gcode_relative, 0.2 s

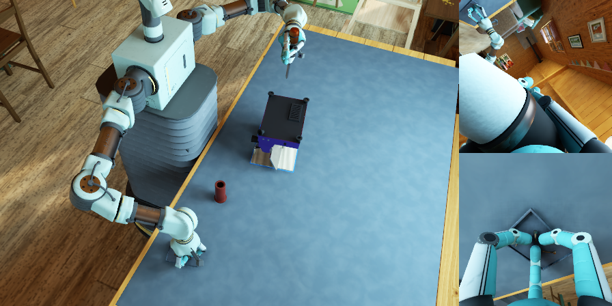R 381 -506 767, 0 0 -100, -88 -48 0, 14, tips 0 -15 133, 13 7 133, -13 7 133. L 485 106 1200, 23 -97 -2, 97 23 1, 18, tips 0 -20 140, 9 -9 152, -17 -9 156. Base. Camera 718 -947 2034, -24 57 -79, 92 40 1

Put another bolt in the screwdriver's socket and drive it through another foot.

T1 G91 G1 X0.0 Y0.0 Z0.0 A0.0 B0.0 C0.0 S13.8
T2 G91 G1 X0.0 Y0.0 Z0.0 A0.0 B0.0 C0.0 S26.3
T2 M100 (index) 0.9 -1.2 1.4
